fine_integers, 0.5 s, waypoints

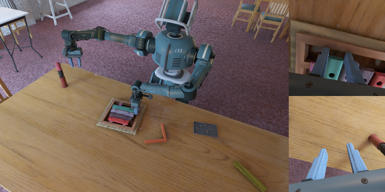R 400 -539 1021, -1 1 -100, 50 -86 -1, 39. L 400 -84 802, 0 0 -100, 98 18 0, 31. Base. Camera 1164 308 1718, -67 -30 -67, -43 90 3
40008,-53865,102144,-30256,-8168,83,3900,40009,-8357,80214,-20128,-24100,43,3106,0,0,0

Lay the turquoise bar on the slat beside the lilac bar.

40008,-53867,102118,-30259,-8169,92,3900,40033,-8431,79991,-20089,-24146,80,17,-21,-15,0
